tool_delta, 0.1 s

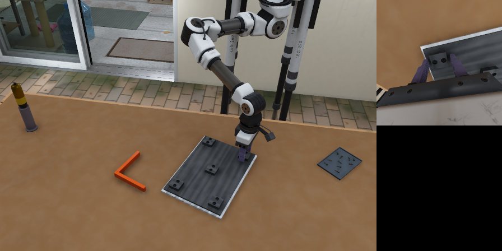R 218 878 888, 0 100 0, -50 0 -87, 52. Base. Camera 1671, 1 64 77, 100 -1 0

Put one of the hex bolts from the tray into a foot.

R513495483501499503500 B500500500
